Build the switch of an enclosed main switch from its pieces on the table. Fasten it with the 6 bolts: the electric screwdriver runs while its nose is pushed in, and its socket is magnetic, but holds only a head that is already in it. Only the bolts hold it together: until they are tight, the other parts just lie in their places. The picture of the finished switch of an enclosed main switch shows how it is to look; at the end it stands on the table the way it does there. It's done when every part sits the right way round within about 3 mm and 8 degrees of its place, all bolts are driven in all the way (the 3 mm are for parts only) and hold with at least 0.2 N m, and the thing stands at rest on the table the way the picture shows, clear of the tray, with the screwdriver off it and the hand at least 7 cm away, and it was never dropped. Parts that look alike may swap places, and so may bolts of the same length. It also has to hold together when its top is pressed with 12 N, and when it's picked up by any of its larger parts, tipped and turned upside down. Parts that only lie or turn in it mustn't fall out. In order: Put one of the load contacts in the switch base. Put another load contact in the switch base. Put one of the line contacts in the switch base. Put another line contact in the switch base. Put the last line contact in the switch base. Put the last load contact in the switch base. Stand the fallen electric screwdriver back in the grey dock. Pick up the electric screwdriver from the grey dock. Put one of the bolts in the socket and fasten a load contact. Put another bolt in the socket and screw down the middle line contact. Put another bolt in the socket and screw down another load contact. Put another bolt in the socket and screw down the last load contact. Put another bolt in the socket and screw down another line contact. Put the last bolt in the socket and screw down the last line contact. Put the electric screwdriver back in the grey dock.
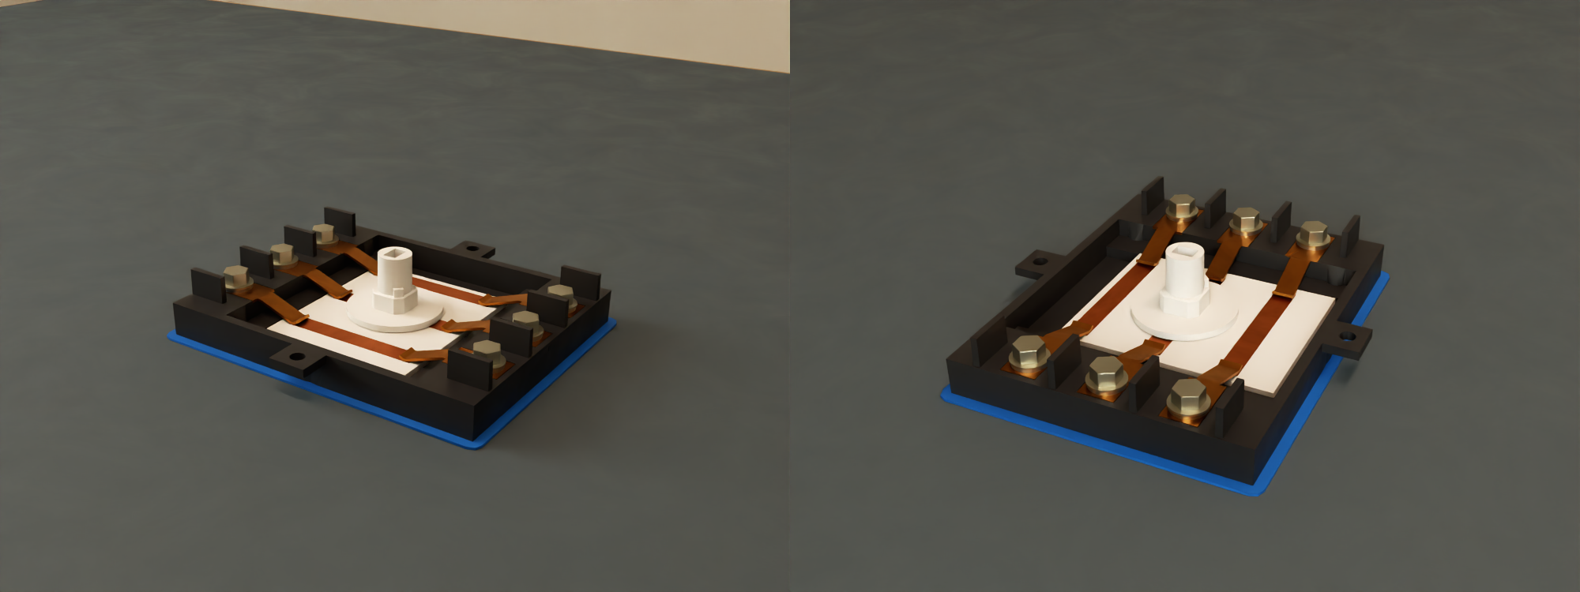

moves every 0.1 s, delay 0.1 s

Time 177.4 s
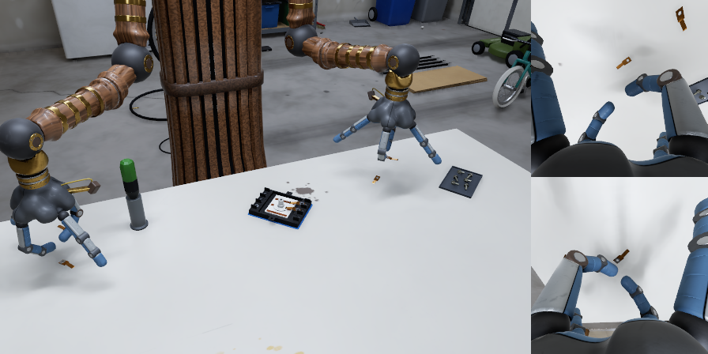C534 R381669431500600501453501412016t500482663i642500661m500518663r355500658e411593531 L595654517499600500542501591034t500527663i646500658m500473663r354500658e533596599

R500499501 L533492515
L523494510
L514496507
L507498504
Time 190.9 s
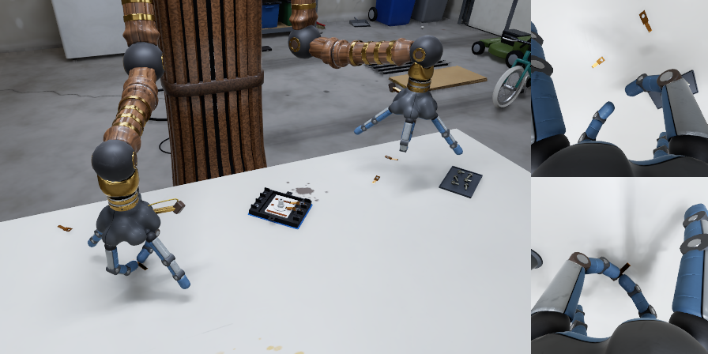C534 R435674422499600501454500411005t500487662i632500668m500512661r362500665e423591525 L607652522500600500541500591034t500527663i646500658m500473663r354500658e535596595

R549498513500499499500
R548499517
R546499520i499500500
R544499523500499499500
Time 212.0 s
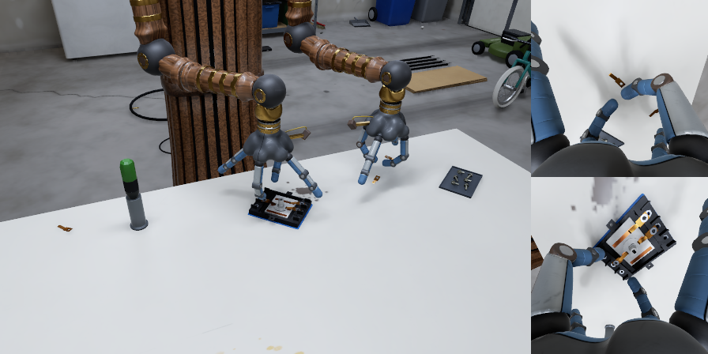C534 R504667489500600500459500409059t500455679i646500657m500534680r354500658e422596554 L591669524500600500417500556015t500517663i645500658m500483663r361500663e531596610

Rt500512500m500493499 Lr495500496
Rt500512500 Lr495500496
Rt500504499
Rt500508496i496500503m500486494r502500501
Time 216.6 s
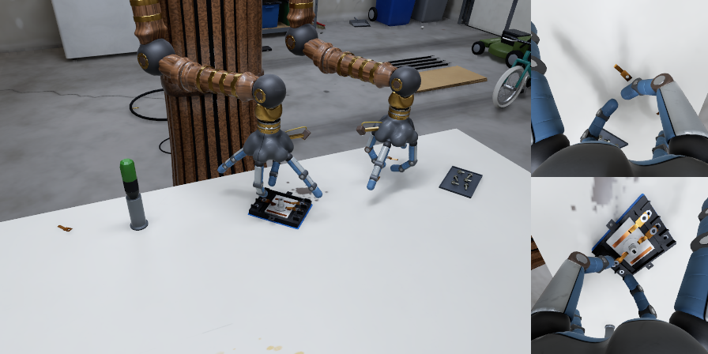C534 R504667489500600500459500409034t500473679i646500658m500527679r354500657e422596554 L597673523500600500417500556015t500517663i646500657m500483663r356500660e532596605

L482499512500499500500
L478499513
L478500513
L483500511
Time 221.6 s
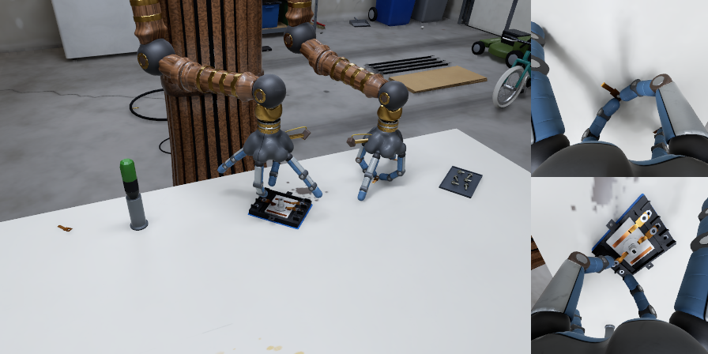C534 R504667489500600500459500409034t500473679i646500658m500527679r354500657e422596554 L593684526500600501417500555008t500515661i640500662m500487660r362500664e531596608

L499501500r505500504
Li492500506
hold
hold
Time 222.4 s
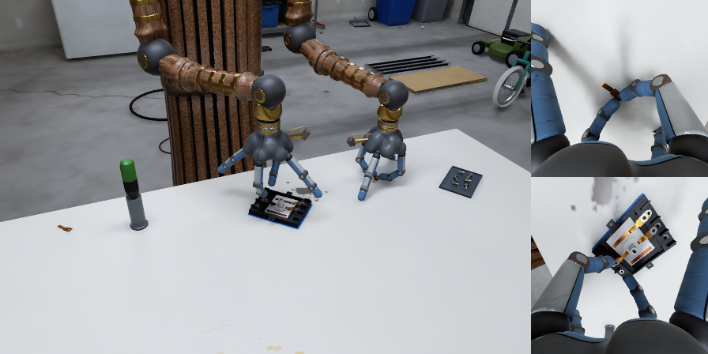C534 R504667489500600500459500409034t500473679i646500658m500527679r354500657e422596554 L592684526500600500417500555008t500514661i637500665m500487660r363501665e531596608

L500498502i492500505
L500495502i492500505
L500492501i492500505
L499490501i494500504
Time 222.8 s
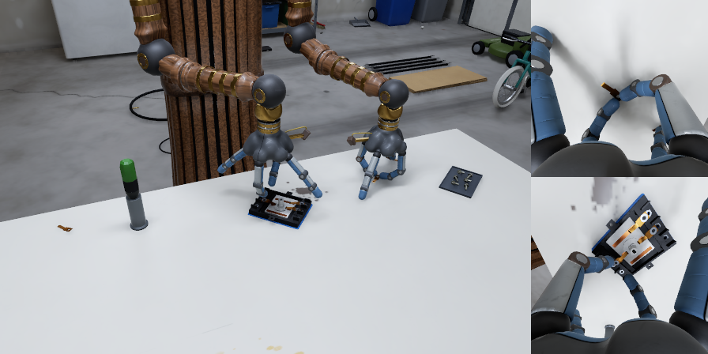C534 R504667489500600500459500409034t500473679i646500658m500527679r354500657e422596554 L593682526500600500417500555008t500514661i631500668m500487661r367500668e531596609

L499492501i495500503
Li495500503
L499498500i494500503
hold
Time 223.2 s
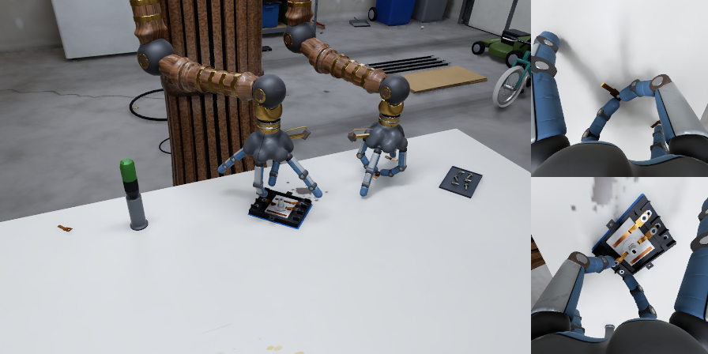C534 R504667489500600500459500409034t500473679i646500658m500527679r354500657e422596554 L593680526500600500417500555008t500514661i623500673m500487661r368500669e531596609

Lt500499500m499503499
Li499500501
hold
Lt500498499m500503498
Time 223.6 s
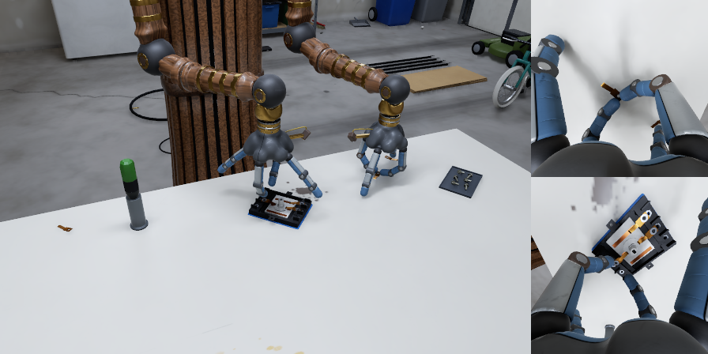C534 R504667489500600500459500409034t500473679i646500658m500527679r354500657e422596554 L593680526500600500417500555007t500514662i621500674m500487661r368500669e531596609

hold
Lt500497498
hold
hold
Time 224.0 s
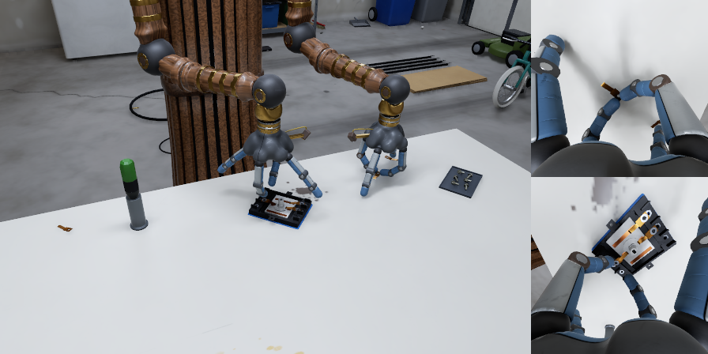C534 R504667489500600500459500409034t500473679i646500658m500527679r354500657e422596554 L593680526500600500417500555007t500514662i621500675m500487661r368500669e531596609

hold
hold
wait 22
R499499501500499500500
R499495500500497499500 L497497498499502501500
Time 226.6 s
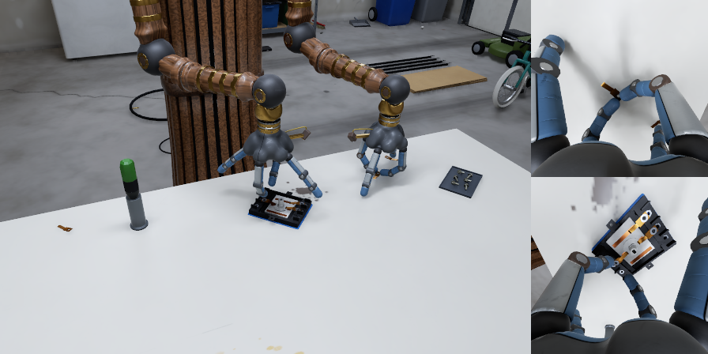C534 R504667489500600500460500408034t500473679i646500658m500527679r354500657e422596554 L593680526500600500417500555007t500514662i621500675m500487661r368500669e531596609

R500490500500495498500 L494493496498504503500
R502482500501490497500 L491488492498509506500
R504474499502485495500 L487484487496514508500
R507468498501479492500 L482479482494518510500
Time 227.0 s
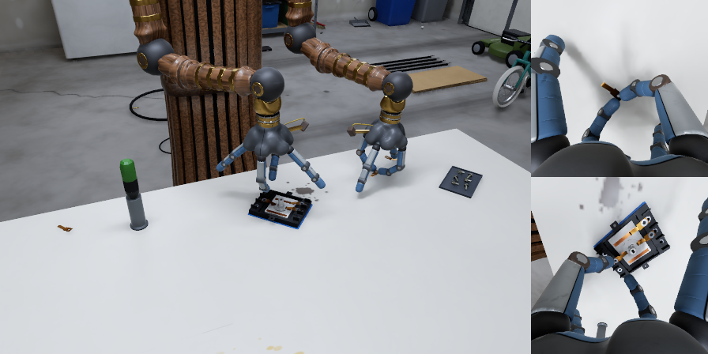C534 R506659489505600502475503403034t500473679i646500658m500527679r354500657e422596554 L589675522492600496425496566007t500514662i621500675m500487661r368500669e532596607

R509463499501474490500 L477476479492522513500
R510461499500471488500 L474476475489525514500
R511462498499468487500 L472478474486526515500
R512466497498467486500 L472480475484526514500
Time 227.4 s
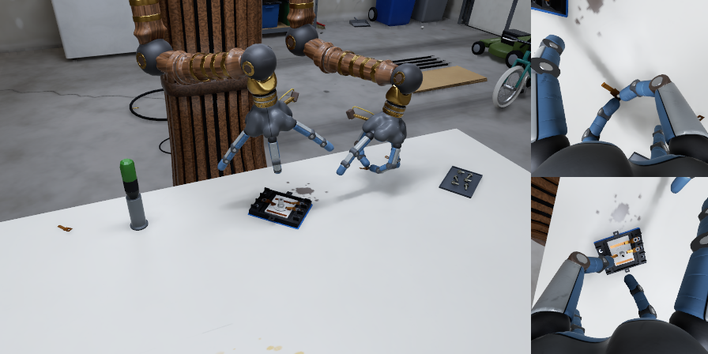C534 R511642489521598507520503402034t500473679i646500658m500527679r354500657e422596553 L577665511469594488456497590007t500514662i621500675m500487661r368500669e533596600

R512470497496467485500 L472482475483525513500
R511475499494468485500 L472485475482524513500
R511480499493468484500 L472488476480523513500
R511485498492469483500 L473492477479521512500
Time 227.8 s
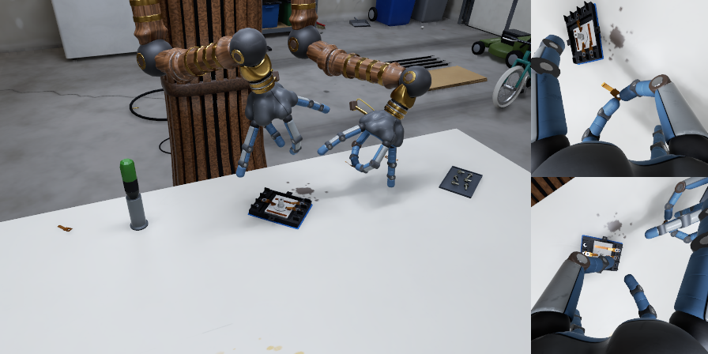C534 R518631488538592514565485425034t500473679i646500657m500527679r354500657e422596551 L564658499445581479491519598007t500514662i621500675m500487661r368500669e534596593

R512489498490470482500 L475496478479519510500
R512493499488470482500 L480497481482515508500
R510497499487471481500 L484498486486510506500
R510503498486472480500 L489499490490506504500
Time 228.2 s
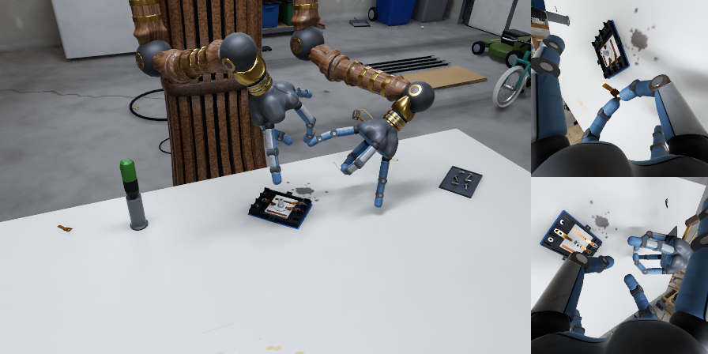C534 R524627487554582521582454466034t500473679i646500657m500527679r354500657e422596551 L555656491430567474510545589007t500514662i621500675m500487661r368500669e536595587

R511509498485474480500 L493500495494504502500
R511514499484477481500 L496500498497502501500
R511518500484480483500
R513522502487484485500
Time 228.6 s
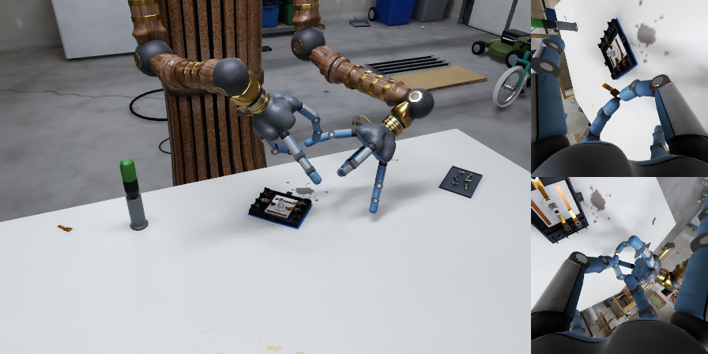C534 R530633486567570526570429510034t500473679i646500657m500527679r354500657e421596551 L553657489428564473512550586007t500514662i621500675m500487661r368500669e536595585

R516524504490488488500
R516522505493493493500
R516519506496496497500
R513514507498499498500
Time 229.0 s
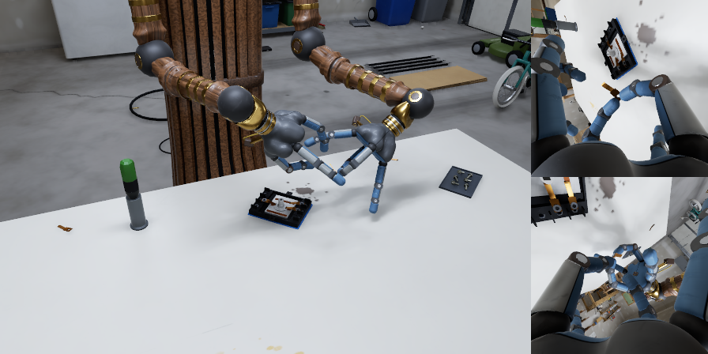C534 R538642488572564528558423527034t500473679i646500657m500527679r354500657e422596550 L553657489428564473512550586007t500514662i621500675m500487661r368500669e536595585

R510510506
R505506504
R502502502 L499499501
hold
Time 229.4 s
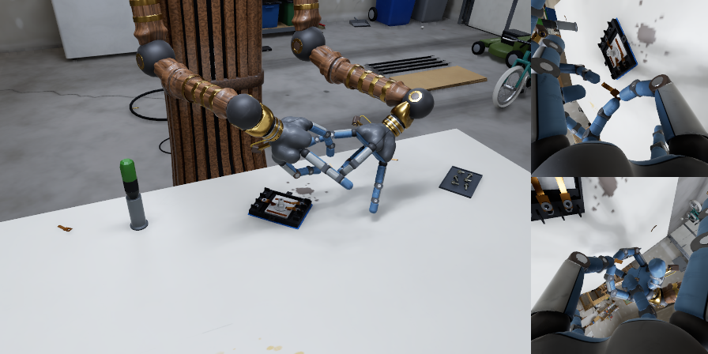C534 R541645489572563528557423528034t500473679i646500657m500527679r354500657e423596550 L553657489428564473512550586007t500514662i621500675m500487661r368500669e536595585

hold
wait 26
Lm501503498
hold
hold
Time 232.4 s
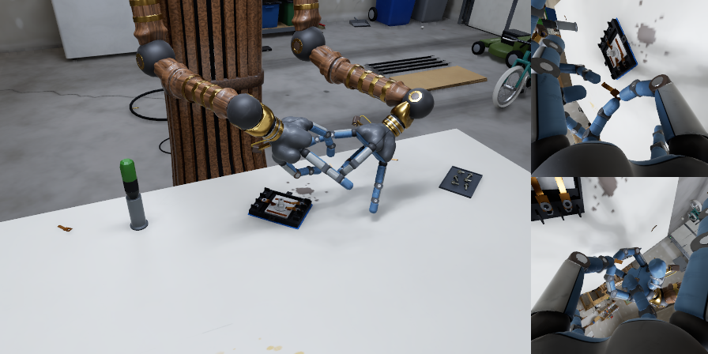C534 R541645489572563527557423527034t500473679i646500657m500527679r354500657e423596550 L553657489428564473512550586007t500514662i621500675m500487661r368500669e536595585

hold
Lm500503498
hold
hold
hold
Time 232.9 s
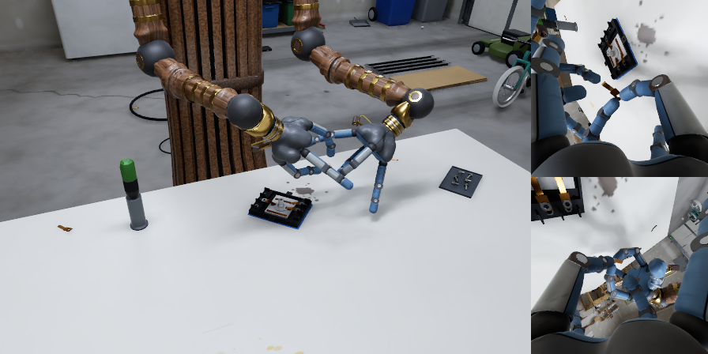C534 R541645489572563527557423527034t500473679i646500657m500527679r354500657e423596550 L553657489428564473512550586007t500514662i621500675m501487661r368500669e536595585

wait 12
R500500501
R502502502
R504503503
R505504504 Lm499504498
R506506504
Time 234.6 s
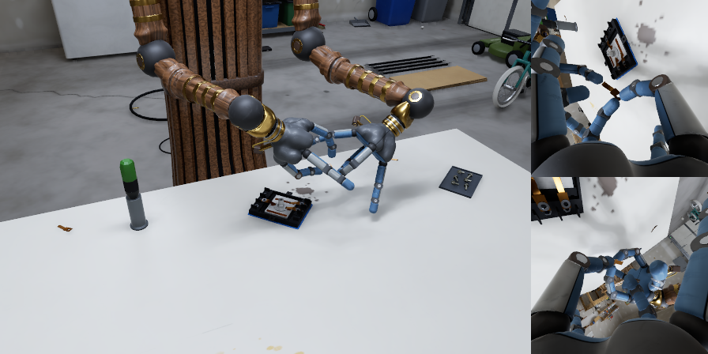C534 R543647490572563528557423528034t500473679i646500657m500527679r354500657e423596549 L553657489428564473512550586007t500514662i621500675m501487661r368500669e536595585

R508507504
R507506503
R504505502 Lm500504497
R502502502
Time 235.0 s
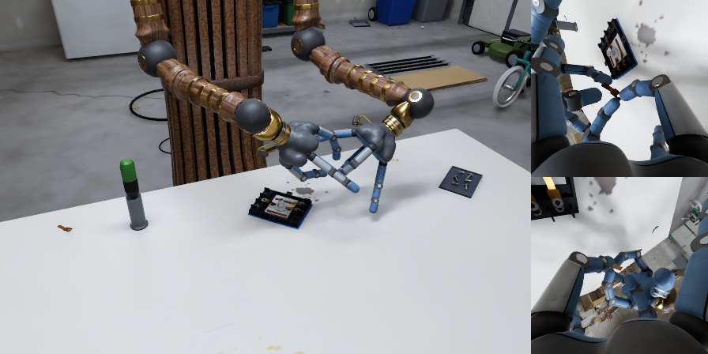C534 R546650491572563528557423527034t500473679i646500657m500527679r354500657e424595548 L553657489428564473512550586007t500514662i621500675m500487662r368500669e536595585

R501501502
R500501502
Lt500497499
R500499501
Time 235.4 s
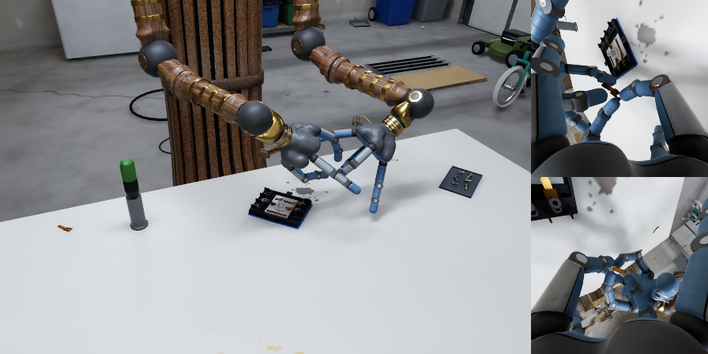C534 R547651492572563527557423527034t500473679i646500657m500527679r354500657e425595548 L553657489428564473512550586007t500514662i621500675m500487662r368500669e536595585

Rt500504499m500498500
Rt500506499m500495500 Lt500497498
Rt500505500
Rt500504500m500495500
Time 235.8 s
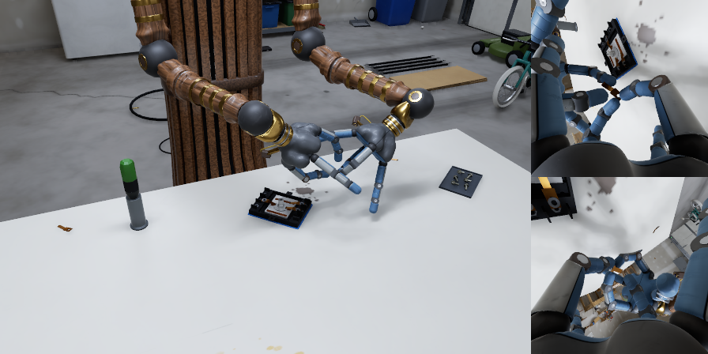C534 R547651492572563527557423527028t500477678i646500657m500524679r354500657e425595548 L553657489428564473512550586007t500514663i621500675m500487662r368500669e536595585

Rt500504500m500495500
Rt500505500m500495500
Rt500504500m500495500
Rt500504500m500495500
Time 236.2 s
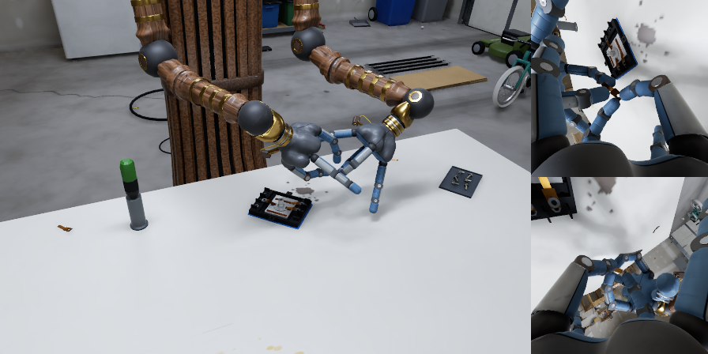C534 R547651492572563527557423527017t500482679i646500657m500519679r354500657e425595548 L553657489428564473512550586007t500514663i621500675m500487662r368500669e536595585

Rt500505500m500495500
Rm500494500
Rt500505500m500494499
Rt500505500m500494499
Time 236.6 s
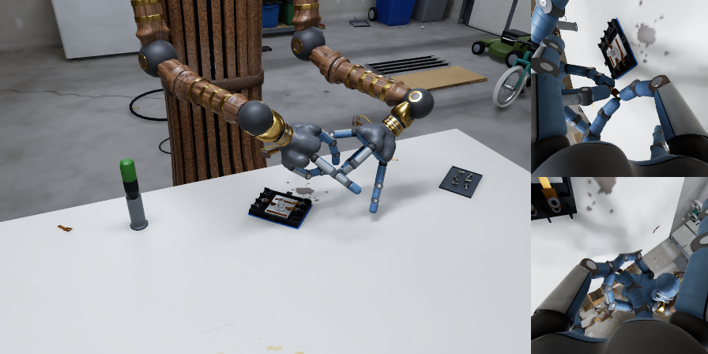C534 R547651492572563527557423527006t500487679i646500657m500513679r354500657e425595548 L553657489428564473512550586007t500514663i621500675m500487662r368500669e536595585

Rt500505500m500494500
Rt500501499m500498499
Rt500503497i498500502m500494496r502500502
Rt500506495i493500506m500490492r507500506
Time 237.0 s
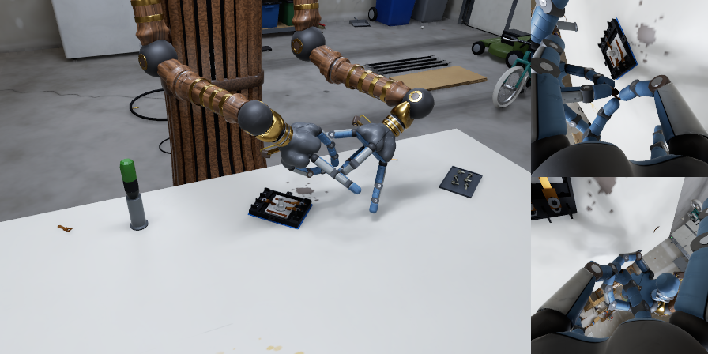C534 R547651492572563527557423527000t500490679i646500657m500510680r354500657e425595548 L553657489428564473512550586007t500514663i621500675m500487662r368500669e536595585

Rt500508495m500489492
Ri492500506m501490494r508500506
Ri492500506r508500506 Lm500505497
Ri492500506r508500506
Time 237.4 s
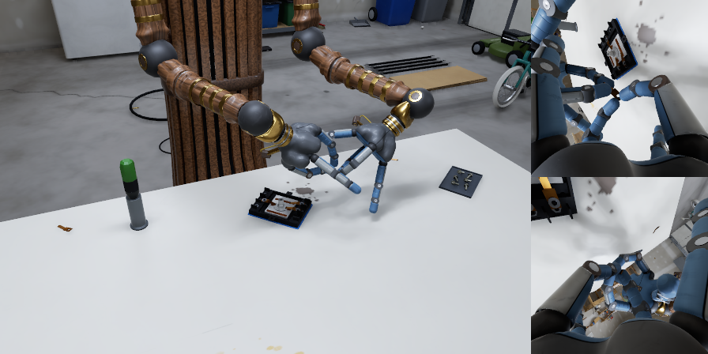C534 R547651492572563527557423527000t500491678i638500664m499508678r362500664e425595548 L553657489428564473512550586007t500513662i621500675m500487662r368500669e536595585

Ri492500505r508500505
Ri492500505r508500505
Ri492500505r508500505
Ri492500505r508500505
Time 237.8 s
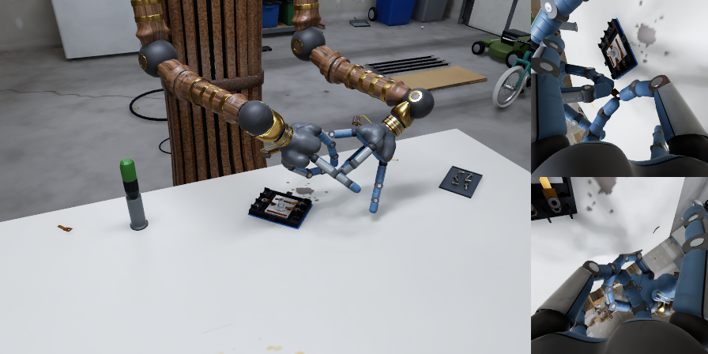C534 R547651492572564527557423527000t500491678i628500670m499508678r371500670e425595548 L553657489428564473512550586007t500513662i621500675m500487662r368500669e536595585

Ri491500505r509500505
hold
hold
Ri497500501r504500501
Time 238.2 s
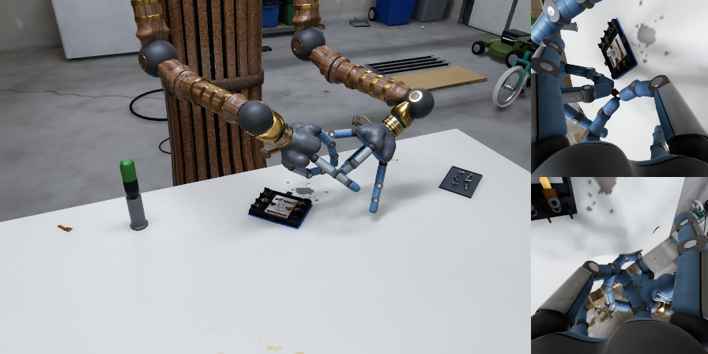C534 R547651492572563527557423527000t500491678i619500676m499508678r381500676e425595548 L553657489428564473512550586007t500513662i621500675m500487662r368500669e536595585

Ri497500501r503500501
Ri497500501r503500501
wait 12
Rm502490494 Lm500506496
hold
hold
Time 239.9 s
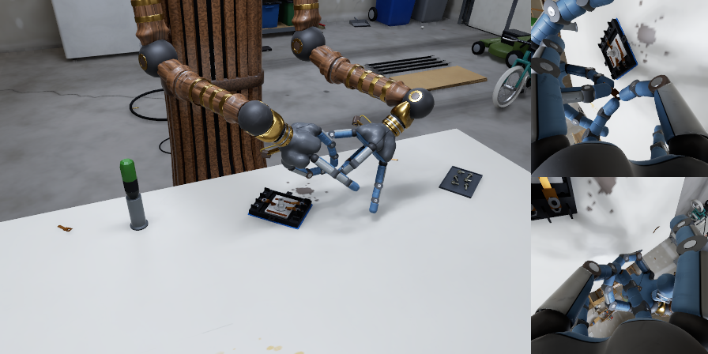C534 R547651492572563527557423527000t500491678i616500677m500508678r384500677e425595548 L553657489428564473512550586007t500513662i621500675m500487662r368500669e536595585

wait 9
Lt500498499
hold
hold
hold
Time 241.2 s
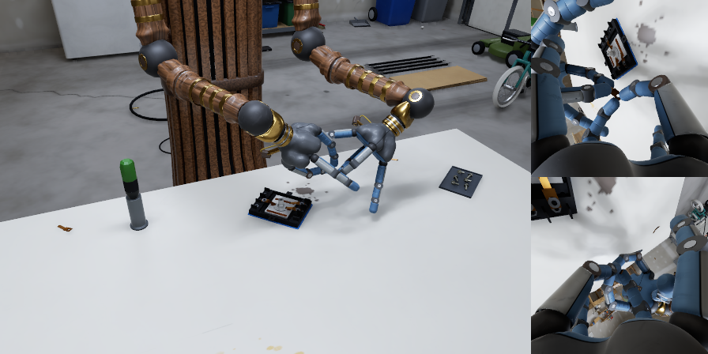C534 R547651492572564527557423527000t500491678i616500677m500508678r384500677e425595548 L553657489428564473512550586007t500513662i621500675m500487662r368500669e536595585

hold
Lm500505497
Lt500499500m500502499
Lt500501500m500499500
hold
Lt500503500m500498500
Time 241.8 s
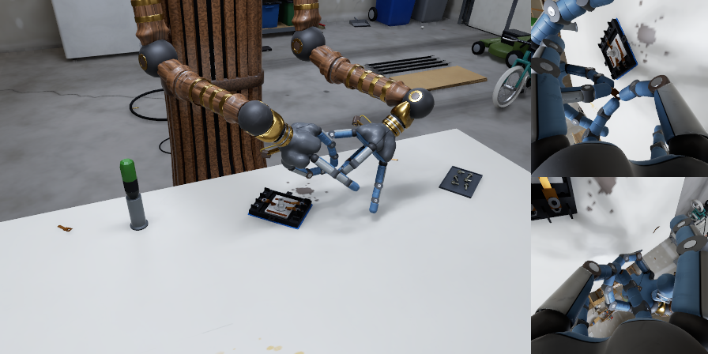C534 R547651492572564527557423527000t500491678i616500677m500508678r384500677e425595548 L553657489428564473512550586007t500513662i621500675m500487662r368500669e536595585

Lt500503500m500497500
Lt500505500i502500499m500495500r499500499
Lt500504500i513500492m500494500r493500495
Li519500488m500495501r491500493
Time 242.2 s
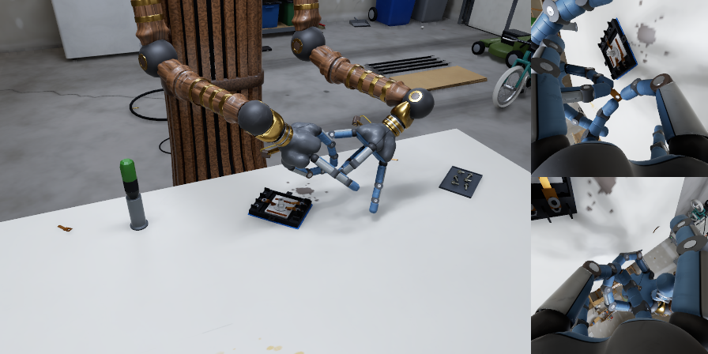C534 R547651492572563527557423527000t500491678i616500677m500507677r384500677e425595548 L553657489428564473512550586015t500518662i621500674m500483662r368500669e536595585

Rm500492495 Li519500487m500498501r490500492
Lt500502501i513500490m500498501r492500493
L500498501t500502500i508500494
L501497501i505500496r496500497
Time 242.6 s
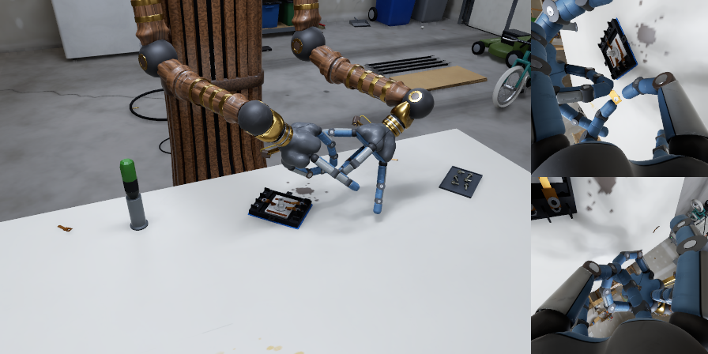C534 R547651492572563527557423527000t500491678i616500677m500507677r384500677e425595548 L553657489428564473512550586021t500520663i642500661m500479663r357500660e536595585

L505494503t500501500
L509490505
R497500501499499501500 L515487507502499499500i503500497
R495500500498499502500 L519486509505497498500t500501500m500499500r498500498
